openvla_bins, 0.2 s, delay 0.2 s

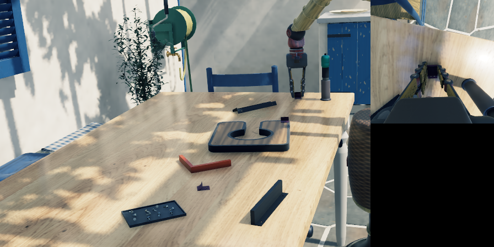R 518 -144 2529, 8 96 26, 99 -4 -15, 28. Base. Camera 591, -8 -96 -26

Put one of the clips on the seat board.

128 120 126 128 128 128 1 128 128 128
